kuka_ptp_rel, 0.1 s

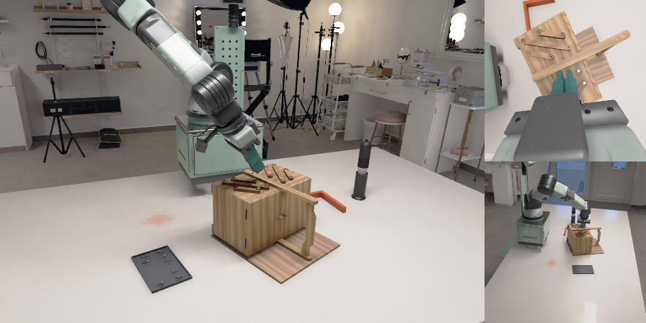R joints 63 52 64 120 -21 42 -86, 383 -23 216, -5 52 -85, 100 9 0, 6. Camera 1160 -374 549, -87 35 -35, 37 93 2

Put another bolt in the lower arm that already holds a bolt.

PTP_REL {A1 0.59, A2 0.80, A3 0.31, A4 -0.22, A5 0.21, A6 0.28, A7 -0.63}
GRIP(0.0)
